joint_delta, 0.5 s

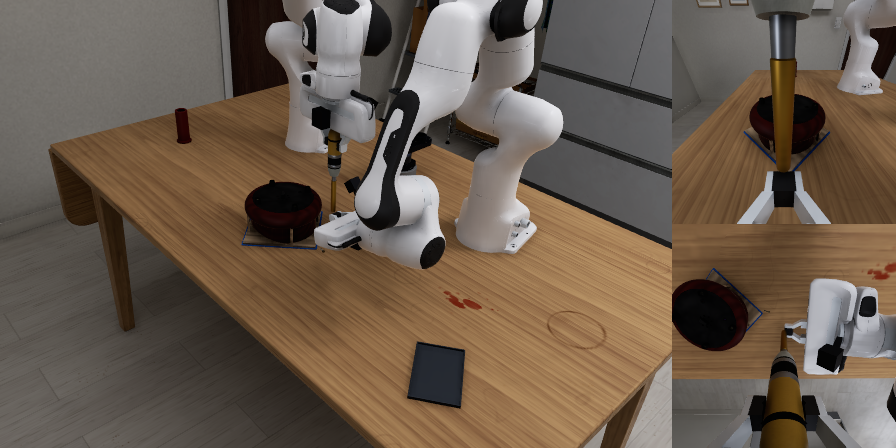R joints 37 25 24 89 -11 68 63, 439 201 314, 3 0 -100, 0 100 0, 29. L joints -4 19 -3 146 81 83 15, 439 216 136, 0 -98 -18, -100 0 0, 0. Camera 1236 1090 859, -57 -63 -53, -75 66 3

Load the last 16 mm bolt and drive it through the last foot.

R500499500498500503500471
